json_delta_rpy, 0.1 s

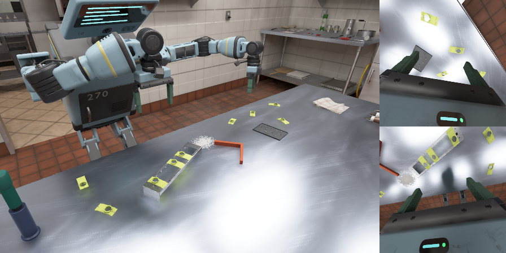R 496 39 279, 0 0 -100, 0 -100 0, 110. L 400 673 169, 12 -8 -99, -51 85 -13, 110. Base. Camera 1145 -293 601, -70 52 -49, 60 80 0

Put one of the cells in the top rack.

{"left": {"position": {"x": -1.8, "y": 12.3, "z": -17.3}, "rotation": {"roll": 1.0, "pitch": 1.3, "yaw": 1.5}}}
